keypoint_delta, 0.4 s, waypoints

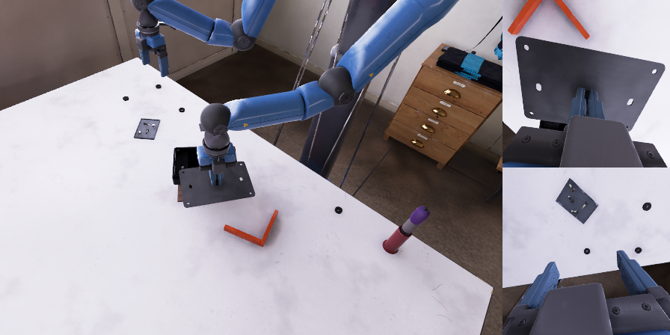R -290 598 977, 0 100 0, -76 0 65, 94. L -41 686 549, 0 100 -1, -97 0 -26, 7. Base. Camera 835, 7 75 66, 100 -9 0

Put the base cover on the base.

R501500501499499499499499499 L462501586508501507494501498 B500500500
